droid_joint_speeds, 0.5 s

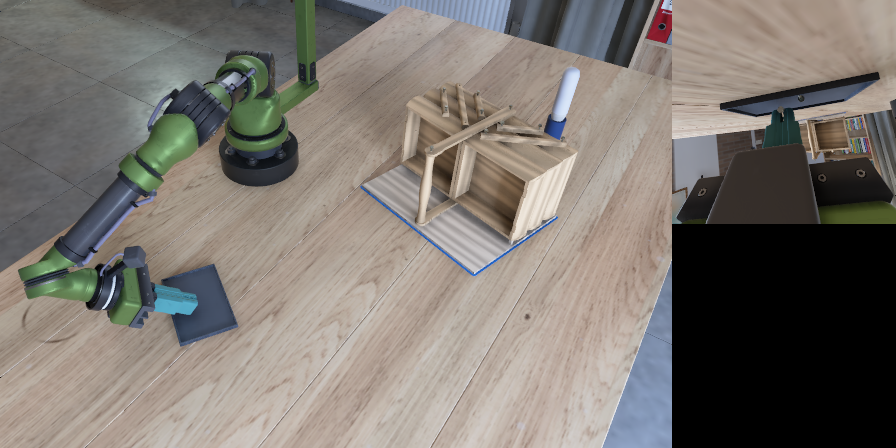R joints 58 68 -42 72 9 138 -37, 175 -386 790, 45 65 -61, -82 57 0, 2. Camera 708 -728 1533, -41 59 -69, 82 57 1

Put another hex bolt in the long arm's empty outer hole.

[0.00, 0.04, 0.00, -0.02, 0.04, -0.02, 0.01, 0.82]
